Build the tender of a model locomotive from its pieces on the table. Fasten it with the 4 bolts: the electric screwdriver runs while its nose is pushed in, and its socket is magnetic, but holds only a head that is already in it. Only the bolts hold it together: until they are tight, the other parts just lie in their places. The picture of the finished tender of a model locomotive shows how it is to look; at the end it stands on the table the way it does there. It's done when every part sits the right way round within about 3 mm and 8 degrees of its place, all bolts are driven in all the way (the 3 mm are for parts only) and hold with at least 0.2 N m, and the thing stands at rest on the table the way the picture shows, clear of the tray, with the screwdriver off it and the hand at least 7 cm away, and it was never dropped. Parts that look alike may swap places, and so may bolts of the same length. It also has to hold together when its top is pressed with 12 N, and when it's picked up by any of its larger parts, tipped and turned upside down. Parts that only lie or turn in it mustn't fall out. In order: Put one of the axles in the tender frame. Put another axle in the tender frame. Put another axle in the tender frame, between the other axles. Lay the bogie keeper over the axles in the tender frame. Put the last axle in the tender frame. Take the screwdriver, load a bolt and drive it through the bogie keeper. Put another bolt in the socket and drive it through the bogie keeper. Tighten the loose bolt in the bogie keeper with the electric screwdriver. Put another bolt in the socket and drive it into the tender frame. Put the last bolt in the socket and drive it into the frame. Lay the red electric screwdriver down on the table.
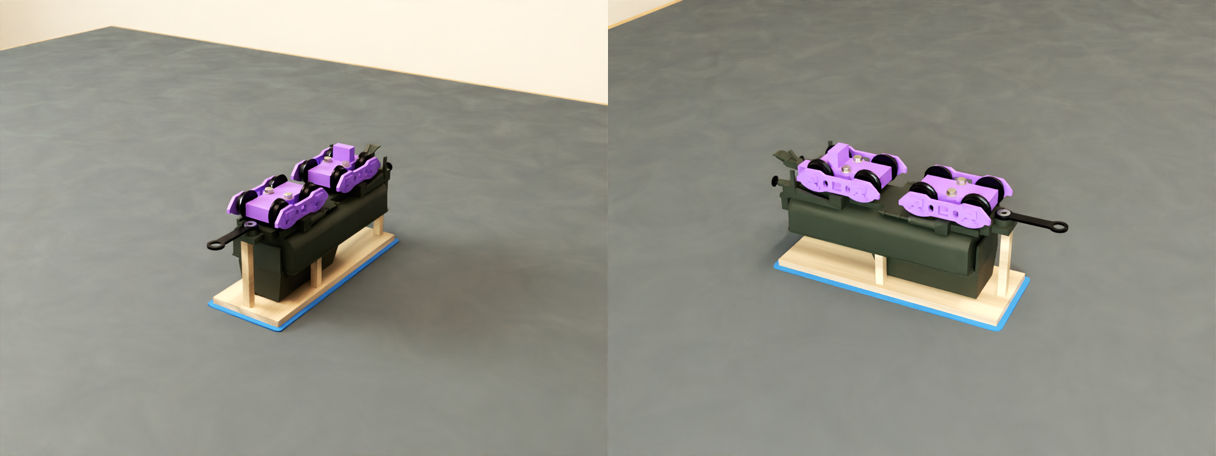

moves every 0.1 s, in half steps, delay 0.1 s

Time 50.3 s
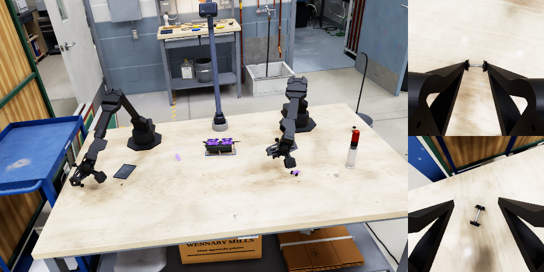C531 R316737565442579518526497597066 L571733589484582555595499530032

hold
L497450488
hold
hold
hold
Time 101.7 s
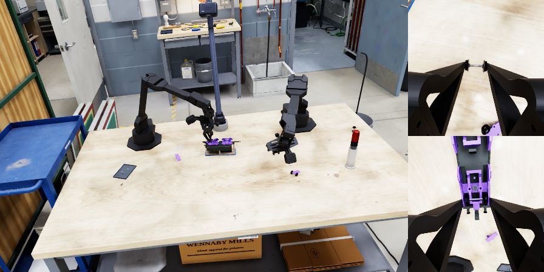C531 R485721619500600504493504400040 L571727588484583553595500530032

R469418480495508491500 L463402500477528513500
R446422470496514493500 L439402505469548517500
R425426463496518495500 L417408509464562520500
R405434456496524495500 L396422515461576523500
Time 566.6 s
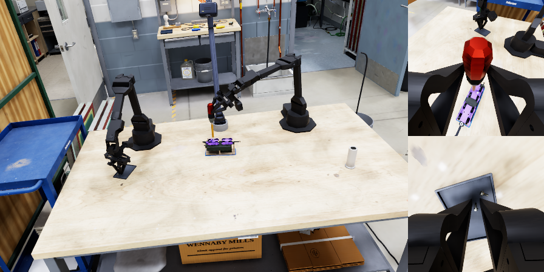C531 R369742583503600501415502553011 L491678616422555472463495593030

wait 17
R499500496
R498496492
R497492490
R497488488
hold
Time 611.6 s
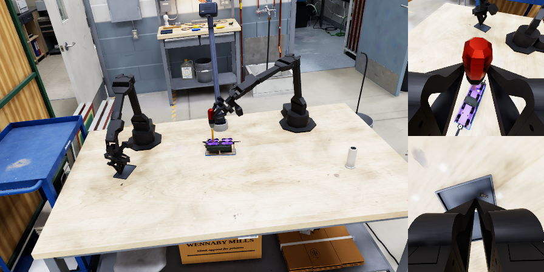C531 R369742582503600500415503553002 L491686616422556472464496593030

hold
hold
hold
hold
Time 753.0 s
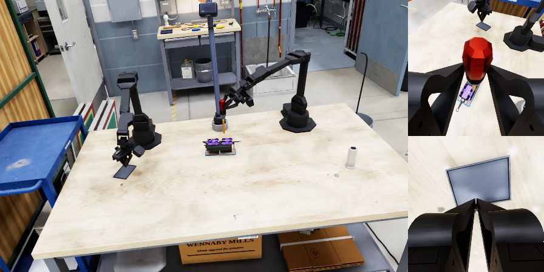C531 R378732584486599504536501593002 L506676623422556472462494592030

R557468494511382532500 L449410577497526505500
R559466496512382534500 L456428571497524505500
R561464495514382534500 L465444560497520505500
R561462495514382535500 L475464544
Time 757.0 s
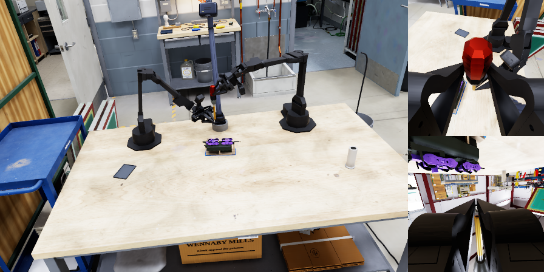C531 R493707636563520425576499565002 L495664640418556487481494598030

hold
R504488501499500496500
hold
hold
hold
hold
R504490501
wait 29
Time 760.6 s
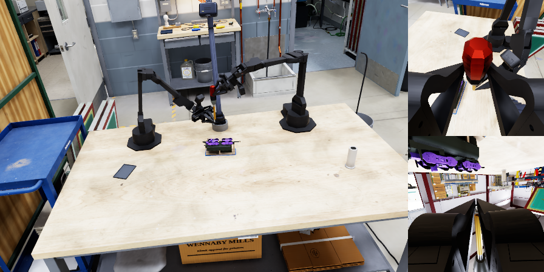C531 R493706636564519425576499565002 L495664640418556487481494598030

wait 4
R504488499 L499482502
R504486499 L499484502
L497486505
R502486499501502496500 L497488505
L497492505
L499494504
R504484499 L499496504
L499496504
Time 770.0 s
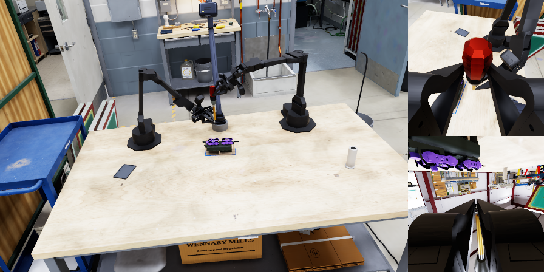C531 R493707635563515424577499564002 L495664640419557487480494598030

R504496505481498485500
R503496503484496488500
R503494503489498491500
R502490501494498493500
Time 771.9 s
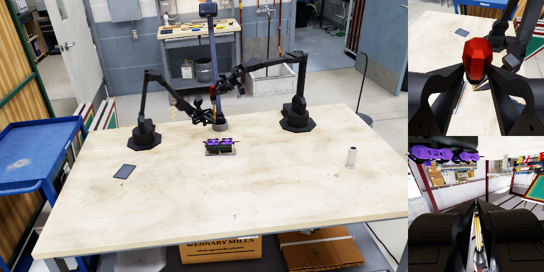C531 R493706636565500424576499565002 L495664640419556487480494598030

R500490500499500496500
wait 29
R502488499
R502486499 L506464500
R504486499 L508468500
R504486499501500496500 L510470499
L510472499
L510474499
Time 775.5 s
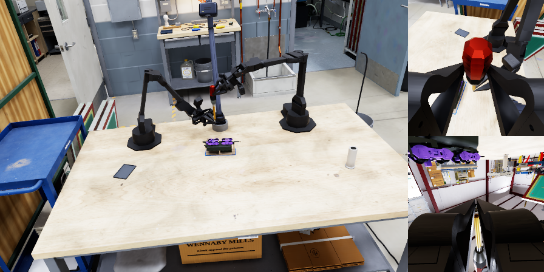C531 R493706636565500424576499565002 L495664640418556487481494598030

L511472501
L508472500
R504484499
L508468500
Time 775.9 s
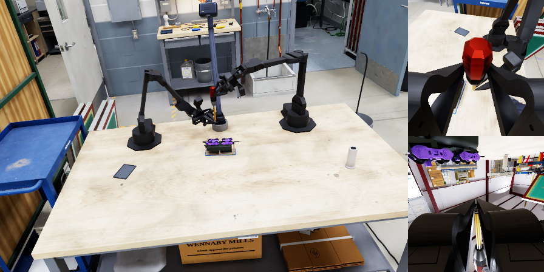C531 R493706636565500424576499565002 L495666640419557487480494598030

R504482499498500494500 L508472500498498507500
R506478500 L508478500497500505500
L508482500497500503500
R507476502496498493500 L508486500
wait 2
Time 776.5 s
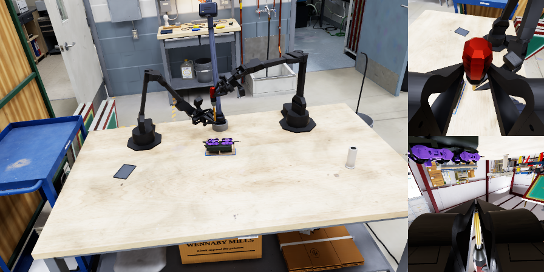C531 R493706636565500424576499565002 L495666640418556487480494598030

R507476502
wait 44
L506484498
L506482500
R507474502 L506480500
hold
R506474500 L506482498
R506474500498500492500
R504474501 L507482496494500502500
R504474501
hold
L509482495
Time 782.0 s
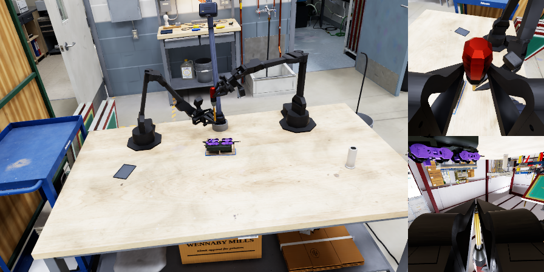C531 R493706636565500424576500565002 L495666640418556487480493598030

R504476499 L509482493
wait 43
R505474503 L508484498
R507474504496498493500 L506482500497500503500
hold
hold
L508482498
R505476503
R505476503498500492500 L507484496494500502500
R504476501
L509484493
hold
hold
hold
hold
hold
hold
hold
hold
hold
hold
hold
hold
hold
hold
hold
hold
hold
hold
R504476501
hold
hold
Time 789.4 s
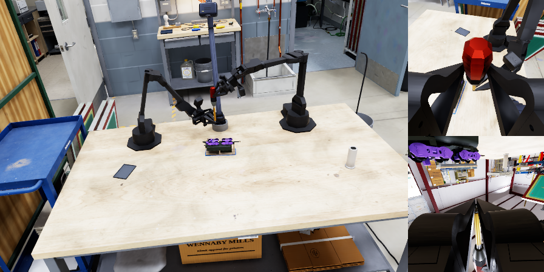C531 R494706635565500424576500565002 L495666640418556486479494598030

hold
hold
hold
hold
hold
hold
hold
hold
hold
hold
hold
hold
hold
hold
hold
hold
hold
hold
hold
hold
hold
hold
hold
hold
L507482496
R507474502496498493500 L506480498497500503500
hold
hold
L507480496
R505476503498500492500
L509480495494500502500
L509480493
L509482493
L509482493
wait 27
R504478501
hold
hold
hold
hold
hold
hold
hold
hold
hold
hold
hold
hold
hold
hold
hold
hold
hold
R505478503
R507476502 L506482498497500503500
R507474502496498493500
hold
R505476503
L507484496
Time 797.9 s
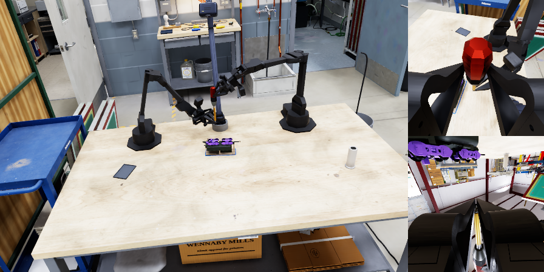C531 R494706635565499424576500565002 L495666639419556486479493597030

R505476503498500492500 L507484496496500501500
R503478503
L509484495
L509484495494500502500
R504478501
L509484493
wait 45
R502480501 L507480496495500504500
R502482501498500494500 L506476498497500505500
R502484499 L504472499
R502486499499500496500 L504470501498500507500
hold
hold
hold
hold
hold
hold
hold
hold
hold
L504468501
L504464501
L502460501
L502454501
L502452499
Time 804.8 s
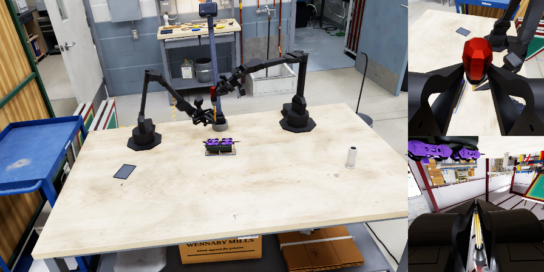C531 R494706635564499424576499564002 L496666639419557486479494597030

L501454498498498509500
L499458498
hold
hold
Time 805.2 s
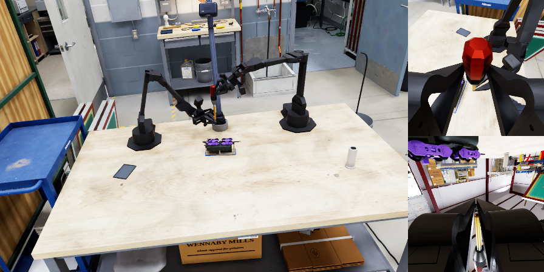C531 R494706635564499424576499564002 L496664639419557486478493597030

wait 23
L502470499
hold
hold
hold
hold
hold
hold
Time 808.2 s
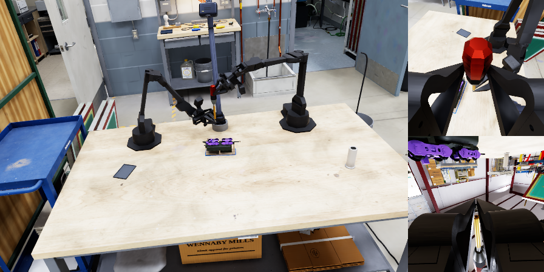C531 R494706635564499423577499564002 L495663639418556486478493597030

hold
hold
hold
L502470499
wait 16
R502486499 L504472499
hold
L506476498
L508478500
L510480499
L510480499
L510478499
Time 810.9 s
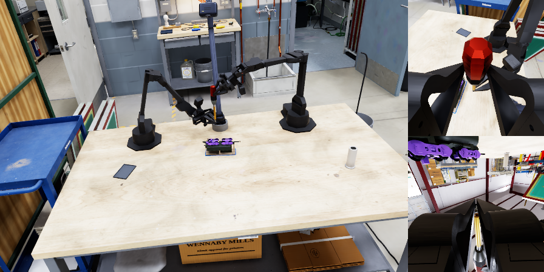C531 R494706635564499423577499564002 L496664639419557486478493597030

L510474499
L508472500
L508470500
R502484499 L508470500
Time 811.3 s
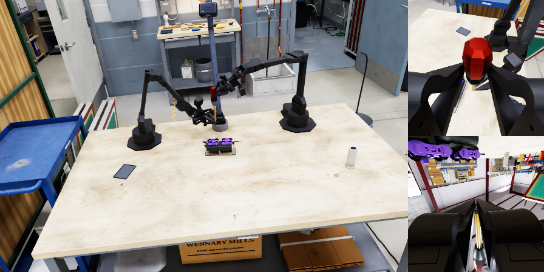C531 R494706635564499423577499564002 L496665639419557486478493597030

L508472500498500507500
R504482501498500494500 L510476499497500505500
R506480500 L510480497497500503500
R507478502 L510484497
R507478502498498492500 L508488498496500501500
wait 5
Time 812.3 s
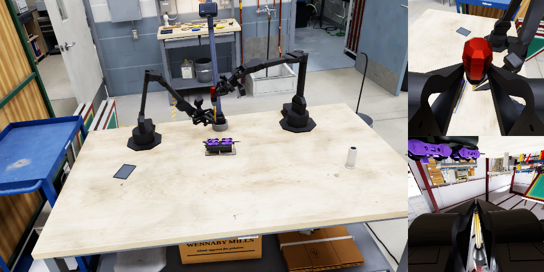C531 R494705635565498424576499565002 L496666639419557486478493597030

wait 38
R505476503
R507474502 L506482498497500503500
R507474502496498493500 L506480498
hold
R506474500498500492500 L507480496
L507482496
L507482494496500501500
hold
R504476501 L509482493494500502500
hold
hold
L508484492
hold
hold
hold
hold
hold
hold
hold
hold
hold
hold
hold
hold
hold
hold
hold
hold
hold
hold
hold
hold
hold
hold
hold
hold
hold
hold
hold
hold
hold
hold
hold
hold
L509484493
hold
hold
hold
hold
hold
hold
hold
hold
hold
hold
R507476502 L508482498497500503500
R507474504496498493500 L506482500
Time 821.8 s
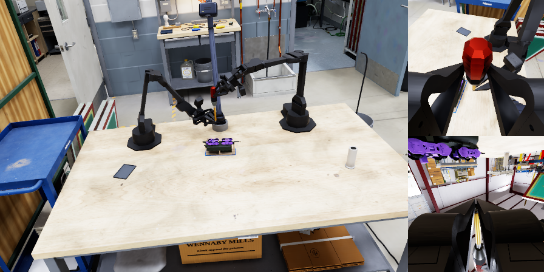C531 R494705635564498424576499564002 L496665639419557486478493597030

hold
R507474502 L508482498
hold
R505476503498500492500 L509484495494500502500
hold
hold
R505478503 L510484493
hold
L510482493
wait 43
R505476503 L507482496
R507476502496498493500 L506482498497500503500
hold
hold
L507484496496500501500
R505476503
R505476503498500492500 L509484495
L509484493494500502500
R502478501
hold
hold
hold
hold
hold
hold
hold
hold
hold
hold
hold
hold
hold
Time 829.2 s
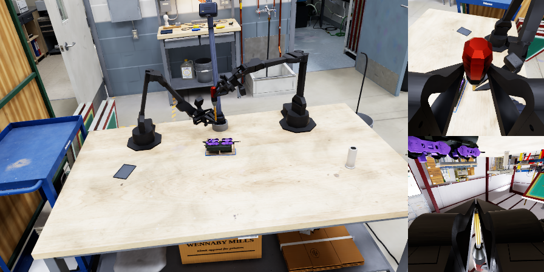C531 R495705634564497424576499564002 L496665639419557485477493597030

hold
hold
hold
hold
hold
hold
hold
hold
hold
hold
hold
hold
hold
hold
hold
hold
hold
hold
hold
hold
hold
hold
hold
hold
hold
hold
hold
hold
R505476503 L507484496
R507474504498498492500 L506482498497500503500
L506480500
hold
L508482500
L508482498496500501500
L510482497
R507476502 L509482495494500502500
R505476503498500492500 L509482495
hold
L510482493
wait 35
R502478501
hold
hold
hold
hold
hold
hold
L509482495
R502480501 L508478498495500504500
R502482499498500494500 L506474500495500505500
R502484499 L505472503498500507500
R502486499499500496500 L503470503
hold
hold
hold
hold
hold
hold
hold
hold
L503468503
L503464503
L503460503
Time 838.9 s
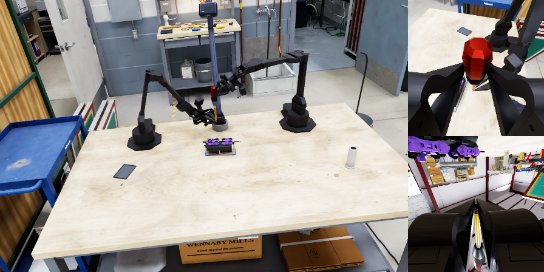C531 R495705634564497424576499564002 L496665638419557485477493597030

L502454501
L502452499
hold
L501460498
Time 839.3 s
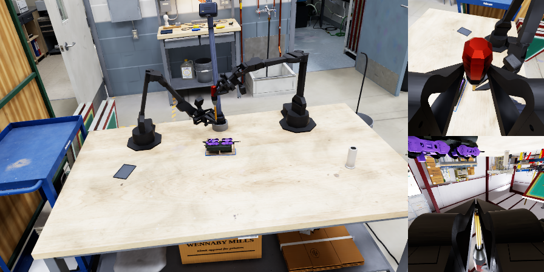C531 R495705634564497424576499564002 L496663639419557485477493597030

hold
hold
hold
hold
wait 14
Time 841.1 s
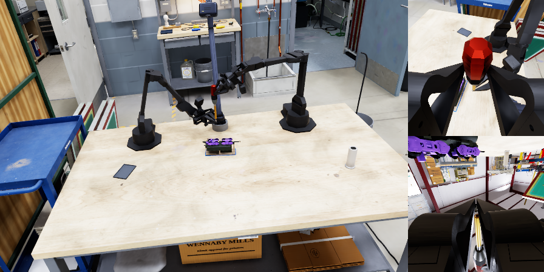C531 R495705634564497424576499564002 L496663639419557485477493597030

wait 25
R502486499
L503472497
L505474495
L507476494
L507478494
L507482496
L508482498
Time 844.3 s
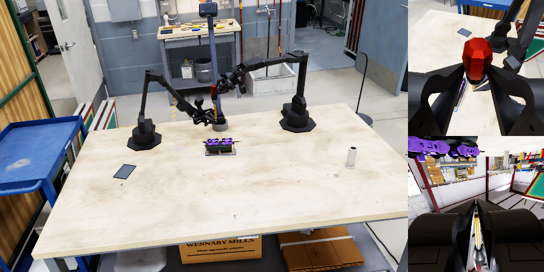C531 R495705634564497424576499564002 L497663638419557485477493597030

L508482498
L506480500
L506478500
R504484499500500494500 L506478500
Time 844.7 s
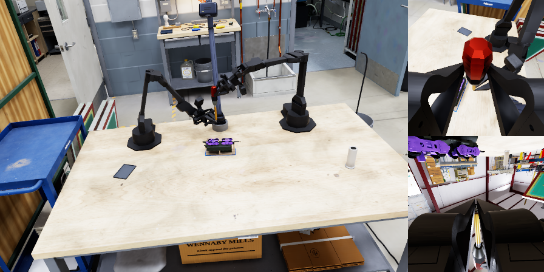C531 R495705634564497424576499564002 L497664638419557485477493597030

hold
R504482501498500494500 L506478500
R505478503 L508482500497500505500
R507478502496498493500 L508484500497500503500
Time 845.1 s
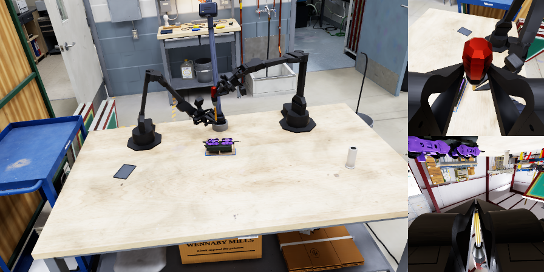C531 R495705634564497423577499564002 L497665638419557485477492597030

R507476502 L508484498
L508486498496500501500
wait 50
R505476503 L508482500
R505474503 L508480500497500503500
L508480498
R504474501
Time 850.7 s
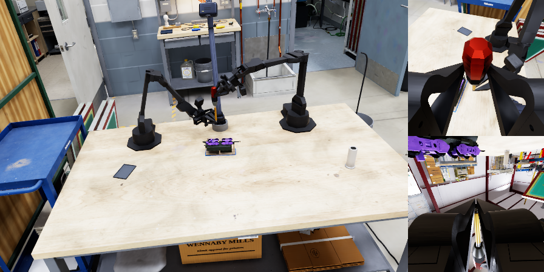C531 R495705634565497424576499565002 L497665638419557485476492597030

L509480495494500502500
R504474501498500492500
R502474499 L509482493
hold
R502476499 L509482493
L510482493
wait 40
L507482496
R504474501498498492500 L506482498497500503500
R507474502
hold
R505474503 L508482498496500501500
R504474501
R504474501498500492500 L509484495494500502500
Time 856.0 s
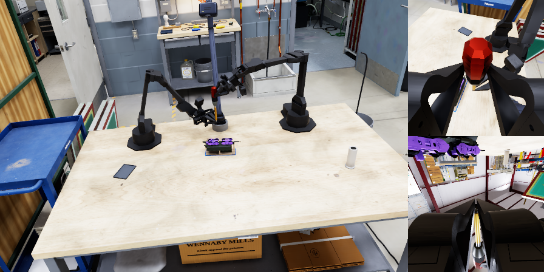C531 R495705634565496424576500565002 L497665638419557485476491597030

hold
L509484493
hold
hold
hold
hold
hold
hold
hold
hold
hold
hold
R502476501
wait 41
R504476501 L507484496
R505474503496498493500 L506482500497500503500
hold
hold
L508482498
L508482498496500501500
R502476501498500492500 L510482497
L509482495494500502500
hold
R502476499 L509482495
hold
hold
hold
hold
hold
hold
hold
hold
hold
hold
hold
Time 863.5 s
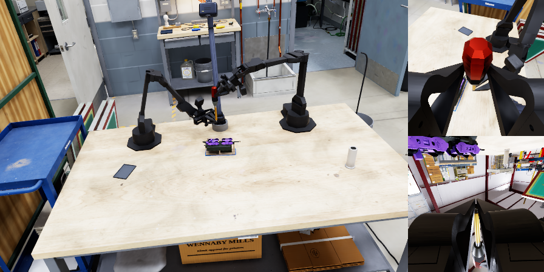C531 R495704634565496424576500565002 L497665637419557484475491597030

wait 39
R504474501498500492500 L507486496
R505470503495498491500 L506492498498500499500
R507468504493496491500 L506496500
R507466504493496490500 L506498500
R505464505 L504500501498502499500
R506460507492496488500 L505504503497502497500
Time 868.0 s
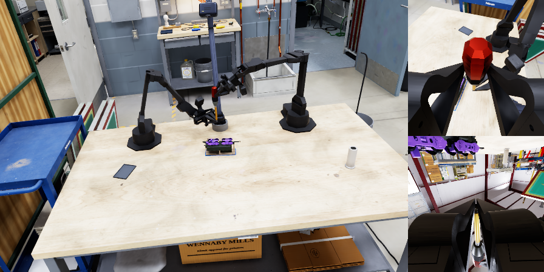C531 R496704634565495424576500565002 L497665637420557484475491596030

R508458508490496488500 L503506503
L504504505499502498500
R506460507492496488500 L502504506
L502506506
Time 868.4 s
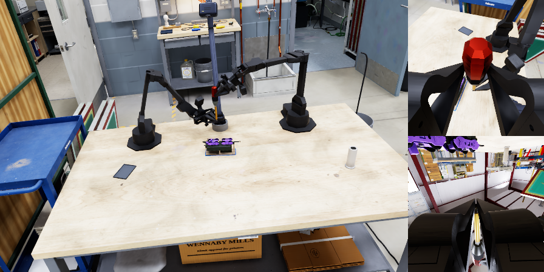C531 R496703634565493425576500565002 L497665638419557484475491596030

hold
hold
R505466505495498489500 L502506506501502498500
R505470503495498491500 L502502506502502499500
R503474503498500492500 L502498506
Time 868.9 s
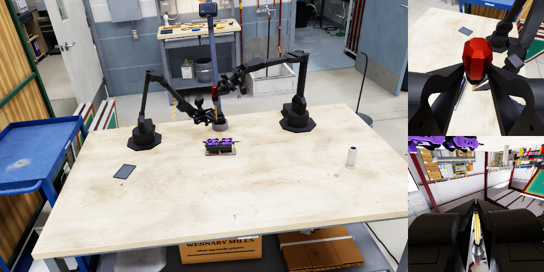C531 R496703634565492425576500565002 L497664638419557485476491597030

R502476501 L500496506502500501500
R502478499500500494500 L500494506
R502478499
hold
hold
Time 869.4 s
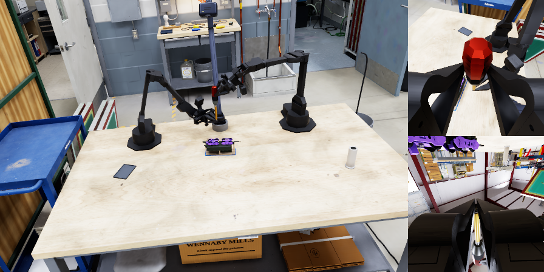C531 R496703634565493425576500565002 L497664638419557485476491597030

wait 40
L501492504
R504472501 L505486503499500502500
R506472500495498491500 L506482500497500503500
L508480498
L510482497
R505474503498500492500 L509482495496500501500
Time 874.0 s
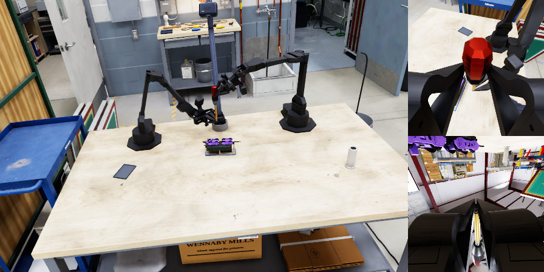C531 R496703634565493425576501565002 L497664638419557485475491597030

L509482495
R503476503 L510482493
R504476501
L510484493494500502500
R502476499
hold
hold
hold
hold
hold
hold
hold
hold
hold
hold
hold
hold
hold
L510486493
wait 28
R502478501 L509482493
R502480501 L507478496495500504500
R502482499500500494500 L506474498497500505500
L504470501498500507500
L504468501
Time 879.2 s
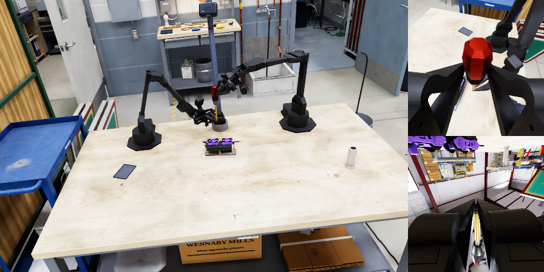C531 R496703634565493425576501565002 L498664638419557485475491597030

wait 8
L504466501
L504460501
L504456501
L502454499
L502454499
hold
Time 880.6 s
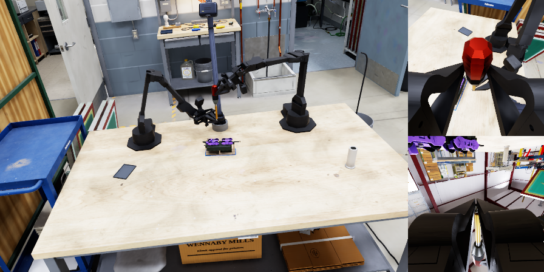C531 R496703634565493425576501566002 L498662638419557485476491597030

L501462498
hold
hold
hold
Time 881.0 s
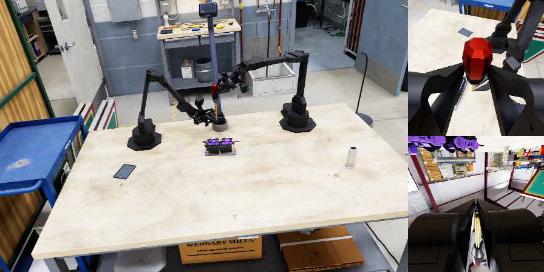C531 R496703634565493425576501566002 L498661638419557485476491597030

hold
hold
hold
hold
hold
hold
hold
hold
hold
hold
hold
hold
hold
hold
hold
hold
hold
R500484500
hold
hold
hold
hold
hold
hold
hold
hold
hold
hold
hold
hold
hold
hold
hold
hold
hold
hold
hold
hold
hold
L502472499
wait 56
R497482503
R490476509500500494500
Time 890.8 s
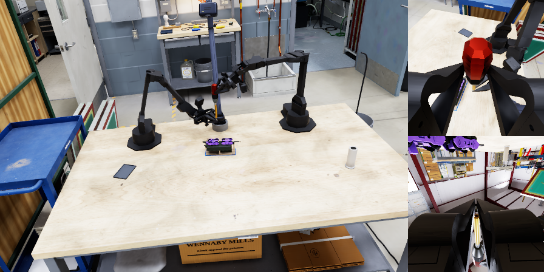C531 R496703634565493425576500565002 L498661638419557485476491597030

R482474509500502492500
R471472506502504491500
R460466491503512489500
R450462469506520486500
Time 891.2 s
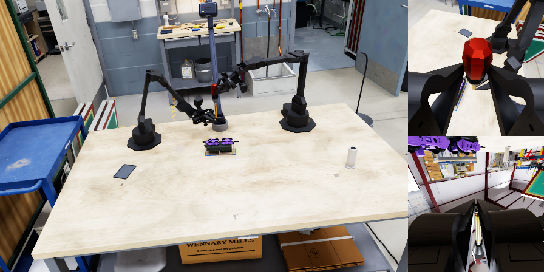C531 R494704635564493424576501564002 L498661638419557485476491597030

R439458440510528483500
R430456414511536480500
R422456393513542480500
R416458387515546479500
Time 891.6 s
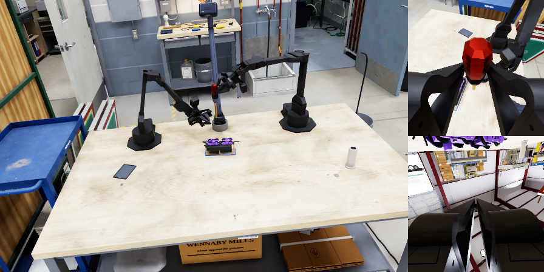C531 R485702626552494415585494553002 L498661638419557485476491597030

R410462388514546477500
R406464394514548477500
R397468400514548475500
R388468405514550475500
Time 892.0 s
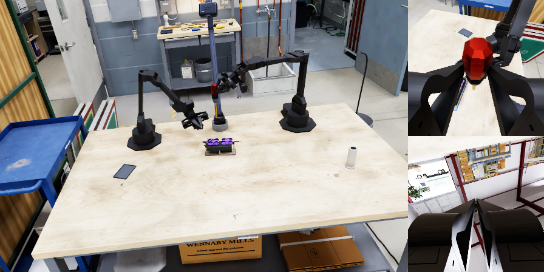C531 R473699609530498404594484529002 L498661638419557485476491597030

R381472409513550473500
R376474413513552473500
R371480420513552471500
R365484428513554471500
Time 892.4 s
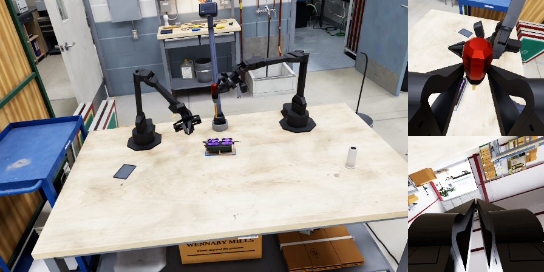C531 R456698595503504400596474502002 L498661638419557485476491597030

R362488437512554470500
R361490448512556470500
R359492459512556468500
R357496465511558466500
